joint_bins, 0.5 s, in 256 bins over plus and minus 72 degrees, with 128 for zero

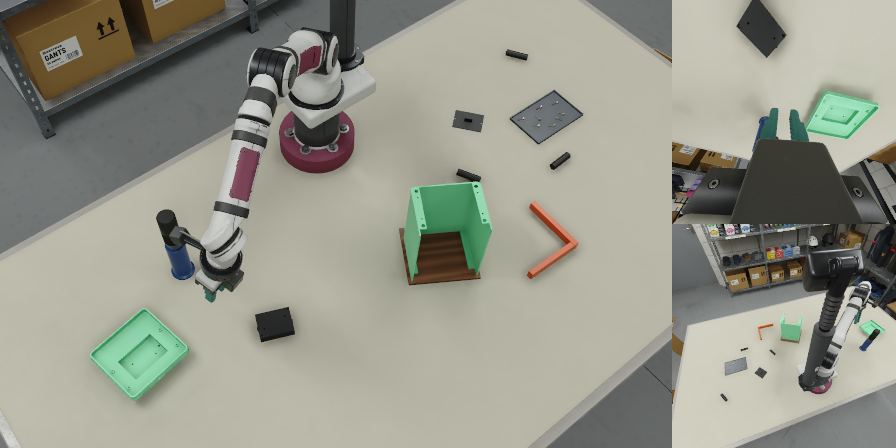R joints 53 47 70 -37 81 -88, 249 -415 893, -23 -7 -97, 31 -95 -1, 16. Camera 899 -643 2135, -43 33 -84, 61 79 0

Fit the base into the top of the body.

140 168 68 120 152 114 52
